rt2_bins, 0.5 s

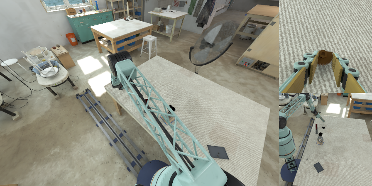R 923 567 48, 62 -15 -77, -19 -98 4, 35. Base. Head 12 50. Camera 55 226 1014, 63 13 -77, 21 -98 0

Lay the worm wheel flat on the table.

0 133 135 119 130 127 127 218 128 128 128 128 128
